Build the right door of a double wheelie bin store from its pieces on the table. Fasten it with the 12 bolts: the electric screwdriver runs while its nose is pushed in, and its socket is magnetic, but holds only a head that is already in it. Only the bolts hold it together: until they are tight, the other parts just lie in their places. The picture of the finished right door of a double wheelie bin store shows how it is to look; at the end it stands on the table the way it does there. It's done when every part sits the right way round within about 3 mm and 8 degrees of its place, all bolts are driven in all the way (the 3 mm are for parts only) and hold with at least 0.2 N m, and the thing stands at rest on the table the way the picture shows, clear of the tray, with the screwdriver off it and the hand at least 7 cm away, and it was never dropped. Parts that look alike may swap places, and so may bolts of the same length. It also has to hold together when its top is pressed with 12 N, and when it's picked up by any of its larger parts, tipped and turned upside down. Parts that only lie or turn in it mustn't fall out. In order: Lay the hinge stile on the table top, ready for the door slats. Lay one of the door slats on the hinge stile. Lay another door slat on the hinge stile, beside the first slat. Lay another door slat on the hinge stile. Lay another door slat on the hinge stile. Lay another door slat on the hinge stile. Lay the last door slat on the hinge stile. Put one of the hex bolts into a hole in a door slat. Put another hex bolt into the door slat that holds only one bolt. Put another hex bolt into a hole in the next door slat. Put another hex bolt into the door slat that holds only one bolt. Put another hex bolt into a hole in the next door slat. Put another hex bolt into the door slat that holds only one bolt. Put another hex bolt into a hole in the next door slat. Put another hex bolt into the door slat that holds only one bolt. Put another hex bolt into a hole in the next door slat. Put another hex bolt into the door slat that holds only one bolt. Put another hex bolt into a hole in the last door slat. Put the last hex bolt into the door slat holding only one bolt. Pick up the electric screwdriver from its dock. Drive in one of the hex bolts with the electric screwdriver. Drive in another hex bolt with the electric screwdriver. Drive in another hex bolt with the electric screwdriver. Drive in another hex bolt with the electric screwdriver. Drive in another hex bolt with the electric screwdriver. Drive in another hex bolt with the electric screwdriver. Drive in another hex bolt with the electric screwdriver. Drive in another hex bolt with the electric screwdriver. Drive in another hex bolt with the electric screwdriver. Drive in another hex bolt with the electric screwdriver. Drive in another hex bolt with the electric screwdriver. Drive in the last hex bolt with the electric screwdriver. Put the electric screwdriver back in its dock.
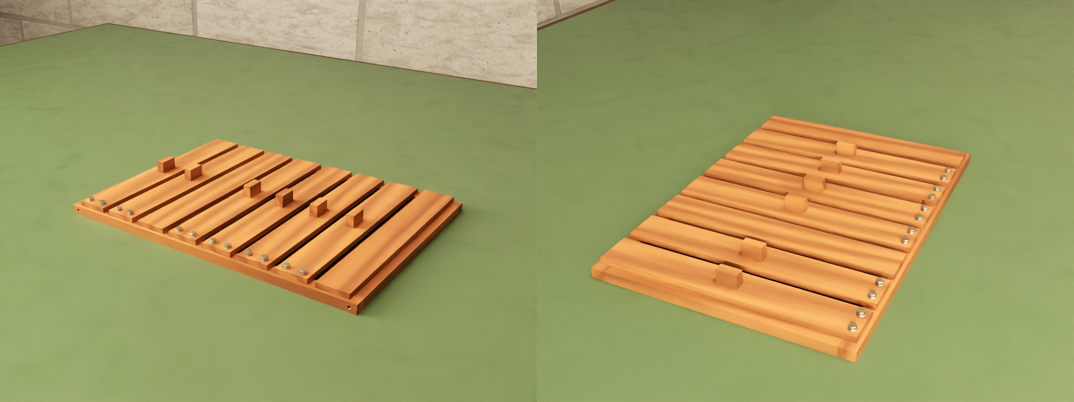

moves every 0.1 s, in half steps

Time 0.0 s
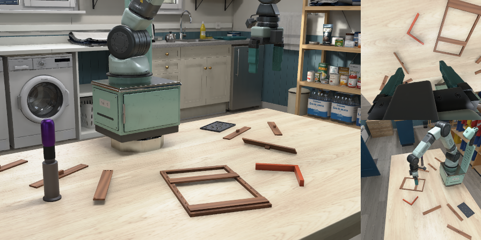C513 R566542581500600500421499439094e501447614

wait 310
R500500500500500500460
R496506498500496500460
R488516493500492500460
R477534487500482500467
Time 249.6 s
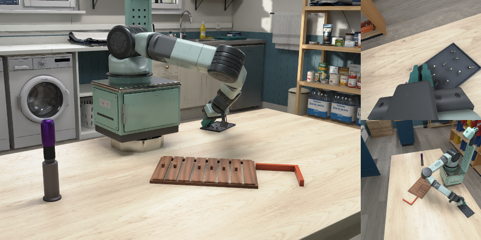C513 R529616702465571561587500549011e538539595

R502508500
hold
R500504500500500500490
hold
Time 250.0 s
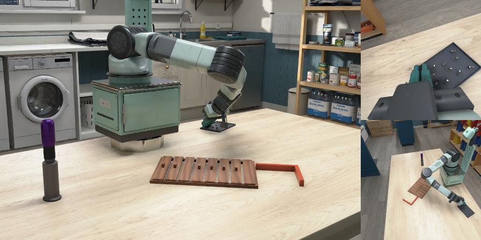C513 R529617702465571562587500549006e538539595

R500504500
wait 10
R498502500
R498496500
R502488496498502500500
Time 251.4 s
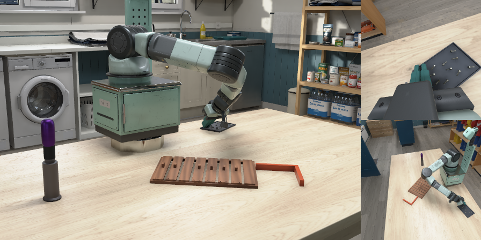C513 R529616702465571561587500549006e538539595

R513476489496508502500e497480488
R526468471492516508500
R541466446487528513500
R550468429485536515500
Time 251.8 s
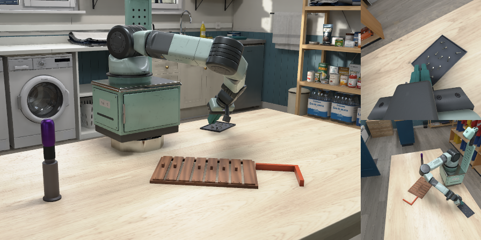C513 R536609694470573561594509534006e536532589

R551476417483542519500
R545488414483546521500
R545496410483548521500
R543500408483546523500e462466458
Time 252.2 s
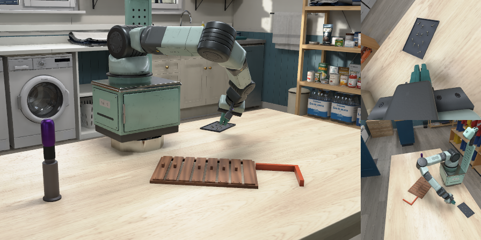C513 R547607674480577560596527498006e528521578

R539500406483546523500
R532502402485548523500
R522502395485550523500
R514502393487550523500e450468459
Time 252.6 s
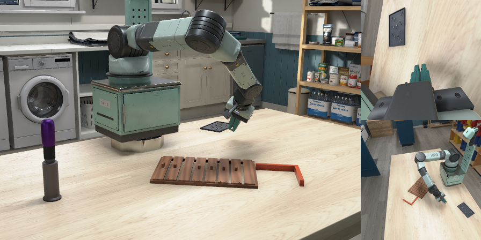C513 R553607653487581557582541460006e519513569

R508502396487548525500
R502502394489548525500
R498504394489548523500
R492506393491550526500
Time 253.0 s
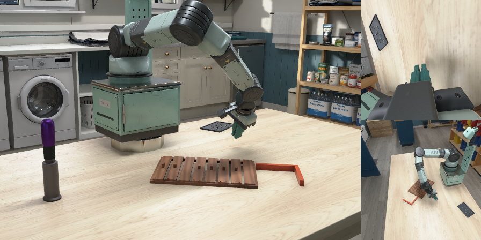C513 R553608629493584553553549431006e509507562

R486500395491550526500e447478473
R480496399493550526500
R476496398493550526500
R471498404495548526500
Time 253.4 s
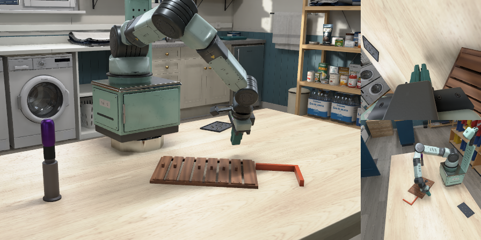C513 R548607607496586551513551415006e497501557

R467500408495550526500
R459502410497550526500
R449504409496550528500
R445504411498550528500
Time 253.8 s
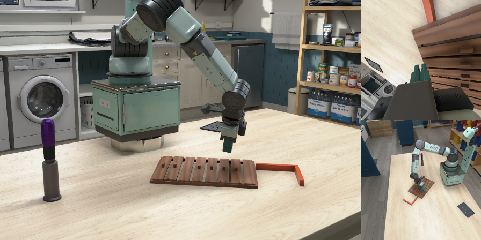C513 R539607587498587550470547417006e487497554

R441502415499550526500
R438502422499548526500e449490489
R432502430501548526500
R426502434503550526500
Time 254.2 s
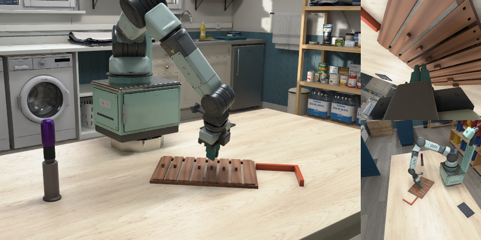C513 R524608570500586550433537436006e476494551

R420502433503550526500
R417500437503550526500
R417498441503548526500
R415496445505548526500
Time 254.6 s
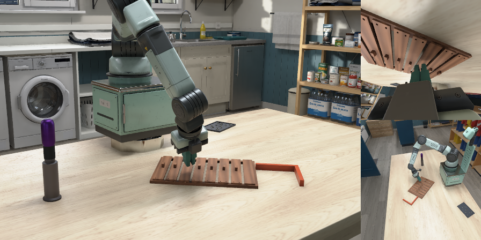C513 R506608556502585552408522468006e466492551

R414500453507548526500
R414504459507548526500
R420508467507544522500e458508496
R431512474505536518500
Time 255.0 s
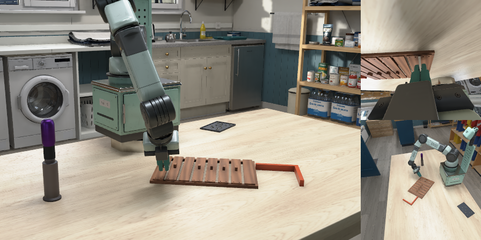C513 R488609548506583555400505502006e457492550

R453520481503524512500
R475522489502512508500
R490518495502504504500
R498512498
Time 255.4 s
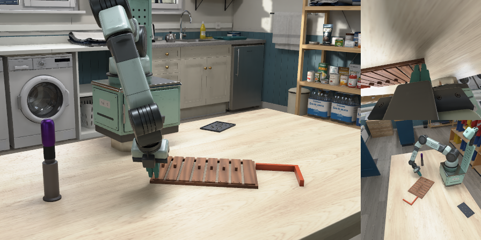C513 R483613546506583556401500511006e454495549

hold
R500502500
hold
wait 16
R502504498
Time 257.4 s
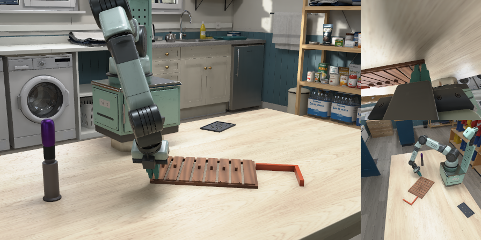C513 R483613546506583556401500511006e454496549

R504508496
R504508498
R502506500
R500504500
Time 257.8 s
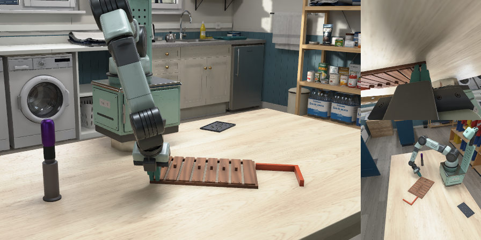C513 R484615545506583556401500511006e455498548

hold
R500502500
R500502500
R500504498
hold
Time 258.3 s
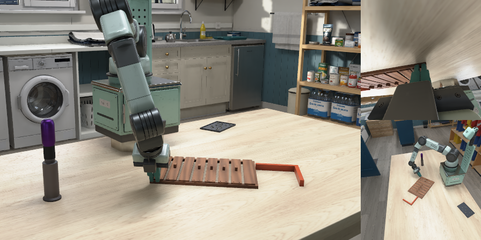C513 R484616545506583556401500511006e455498548

R500502500
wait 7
R500500500500500500514
R500500500500500500504
hold
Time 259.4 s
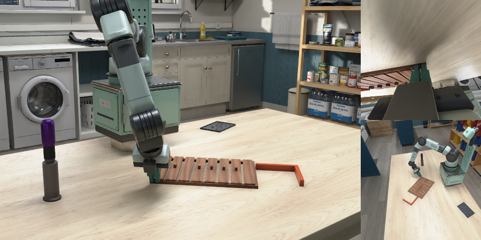C513 R484616545506583556401500511010e455499548

hold
hold
hold
hold
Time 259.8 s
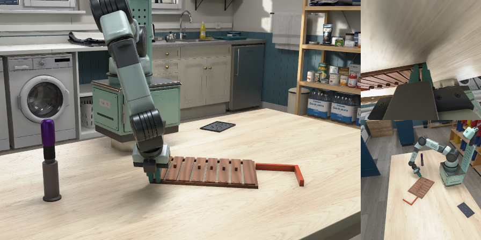C513 R484616545506583556401500511010e455499548

hold
hold
hold
hold
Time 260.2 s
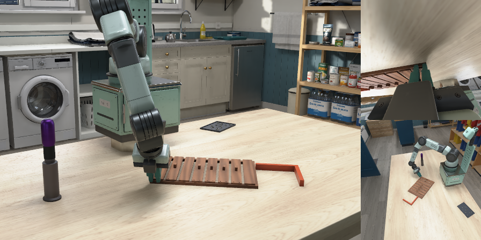C513 R484616545506583556401500511010e455499548

hold
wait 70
R500496498
R500492498
R504482496
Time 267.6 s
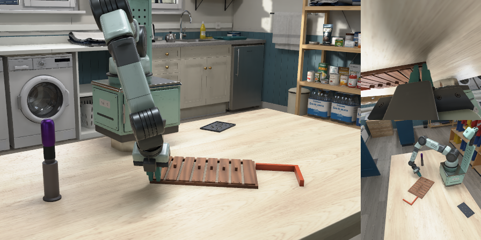C513 R484614545506583556401500511010e455498548

R508474494498502500500
R530474500494502500500
R552478509488502501500
R571482518484504503500
